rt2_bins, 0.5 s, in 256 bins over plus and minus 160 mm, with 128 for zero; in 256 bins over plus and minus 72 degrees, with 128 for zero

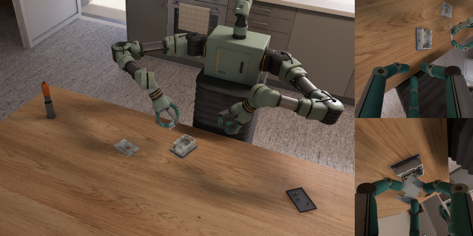R 419 -158 128, 0 58 -81, -39 75 54, 41, tips 0 -32 134, 23 15 132, -22 15 132. L 403 75 183, -1 -52 -85, 22 -83 51, 27, tips 0 25 143, 16 -9 142, -17 -10 142. Base. Camera 1614 310 1158, -74 -28 -61, -39 92 4

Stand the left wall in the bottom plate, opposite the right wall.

0 119 213 129 146 145 114 207 128 128 128 128 128 128 128 128 128 128 125 129 126 123 121 255 128 120 126 121 132 126 134 132 126 128 128 128
